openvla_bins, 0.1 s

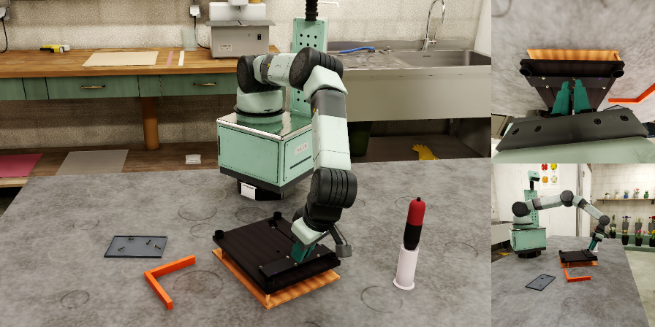R 123 200 1059, -20 69 70, -75 36 -56, 11. Camera 712, 0 -92 -40

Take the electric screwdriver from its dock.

130 113 121 128 118 118 138
